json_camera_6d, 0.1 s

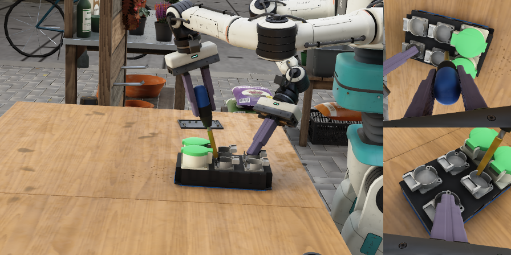R 167 68 1749, -53 80 -30, -72 -23 66, 0. L 32 -50 1686, 22 90 39, -91 33 -25, 36. Base. Camera 1363, 6 -96 -27
{"right": {"position": [0.167, 0.068, 1.749], "rotation": [-0.455, -0.562, -0.691, -0.719, -0.226, 0.658], "gripper": 0.000}, "left": {"position": [0.032, -0.050, 1.686], "rotation": [0.348, 0.298, -0.889, -0.912, 0.329, -0.247], "gripper": 0.036}, "base": [0.000, 0.000, 0.000]}

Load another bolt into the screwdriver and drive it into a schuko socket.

{"right": {"position": [0.167, 0.085, 1.754], "rotation": [-0.472, -0.540, -0.697, -0.717, -0.225, 0.660], "gripper": 0.000}, "left": {"position": [0.023, -0.047, 1.680], "rotation": [0.356, 0.305, -0.883, -0.902, 0.361, -0.239], "gripper": 0.026}, "base": [0.000, 0.000, 0.000]}
